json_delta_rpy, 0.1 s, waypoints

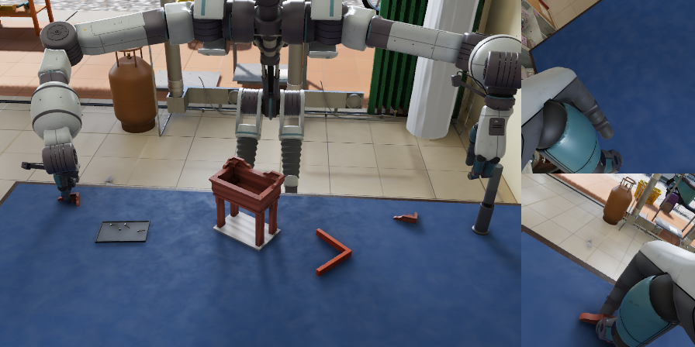R 492 -627 784, -3 -14 -99, -99 -11 5, 0, tips 21 45 153, 25 68 155, 9 55 88. L 713 545 1085, -40 -2 -92, -92 -2 40, 8, tips 22 -38 153, 23 -78 155, 9 -55 93. Base. Camera 1868 103 1803, -83 -6 -55, -7 100 0

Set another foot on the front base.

{"right": {"position": {"x": 0.0, "y": 0.0, "z": 0.1}, "rotation": {"roll": -0.4, "pitch": -0.2, "yaw": 0.1}, "thumb": {"thumb_x": 1.9, "thumb_y": 11.4, "thumb_z": -3.7}, "index": {"index_x": 1.7, "index_y": -10.3, "index_z": -3.8}, "middle": {"middle_x": 0.0, "middle_y": -0.1, "middle_z": -1.8}}, "left": {"position": {"x": -0.2, "y": -0.6, "z": 0.0}, "rotation": {"roll": -0.5, "pitch": -0.3, "yaw": 0.0}, "thumb": {"thumb_x": 0.0, "thumb_y": -0.2, "thumb_z": 0.0}, "index": {"index_x": -0.2, "index_y": 0.1, "index_z": 0.0}, "middle": {"middle_x": 0.0, "middle_y": 0.1, "middle_z": -0.6}}, "base": {"forward": 0.4, "left": -0.1, "turn_left": 0.0}}
